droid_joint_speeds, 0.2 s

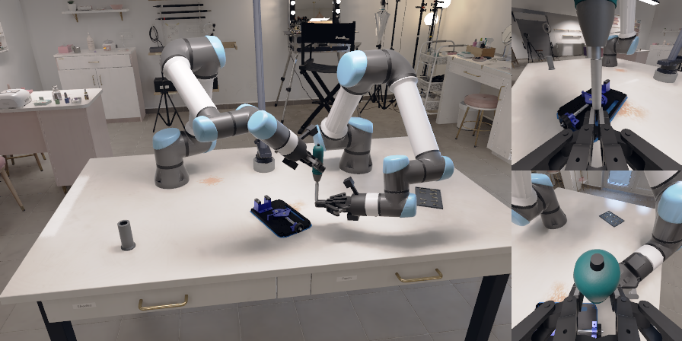R joints 23 22 91 110 42 -93, 503 105 240, -31 68 -66, 91 42 0, 35. L joints -5 36 99 62 37 15, 509 134 95, -49 -85 -18, -87 50 0, 3. Camera 1625 -211 785, -89 9 -44, 12 99 -3

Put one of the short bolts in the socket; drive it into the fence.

[0.00, -0.01, -0.02, -0.03, 0.00, 0.00, 0.71, 0.00, 0.00, 0.00, 0.00, 0.00, 0.00, 0.98]
